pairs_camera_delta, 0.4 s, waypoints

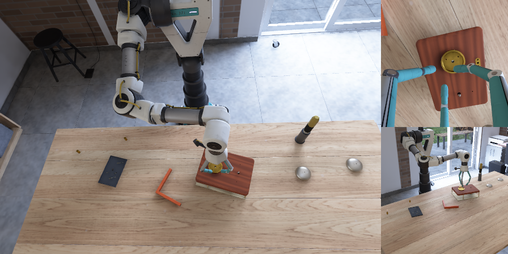R 110 174 945, 10 50 86, 86 -48 18, 42, tips 0 -27 199, 24 14 199, -24 14 199. Base. Camera 1808, -9 -49 -86

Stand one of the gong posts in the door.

position x=-90 y=-35 z=+37 rotation rx=+0.4 ry=-0.9 rz=+0.4 grip=-14 thumb thumb_x=+0 thumb_y=+7 thumb_z=-1 index index_x=-6 index_y=-3 index_z=-1 middle middle_x=+7 middle_y=-3 middle_z=-1 | base forward=+0 left=+6 turn_left=+0.0
